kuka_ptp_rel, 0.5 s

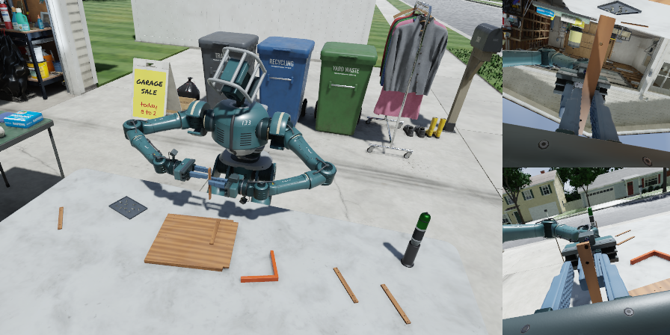R joints 87 51 -97 108 8 34 -105, 437 -10 211, 0 100 0, 100 0 0, 34. L joints 69 50 -80 106 -10 35 -95, 439 13 180, 0 -100 0, 100 0 -1, 14. Torso joints 258. Base. Camera 1507 449 930, -83 -21 -51, -27 96 4

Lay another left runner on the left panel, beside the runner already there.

R: PTP_REL {A1 7.07, A2 8.17, A3 -6.34, A4 1.43, A5 -7.08, A6 5.96, A7 5.98}
L: PTP_REL {A1 4.64, A2 2.71, A3 -3.31, A4 -1.65, A5 -6.97, A6 4.32, A7 0.81}
L: GRIP(0.1)
SET_torso({t1 4.6})
